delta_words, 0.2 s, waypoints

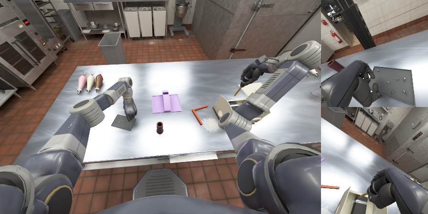R 456 378 452, -1 100 5, 9 -5 99, 26, tips 15 28 123, 23 68 125, 6 71 125, -10 43 56, -21 42 51. L -224 635 376, -20 97 -10, -40 2 92, 6, tips 17 -32 107, 18 -62 108, 6 -43 74, -10 -40 66, -22 -39 60. Base. Camera 673, 0 81 59, 100 0 0

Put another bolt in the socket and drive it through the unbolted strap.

R right 7 down 25 near 20 tipaway 0 close 15t503530488i498488496m500483494r499500500l501499500 L left 8 down 7 near 6 cw 15 tipright 2 close 1t500500500i500500500m500500500r500499499l500500500
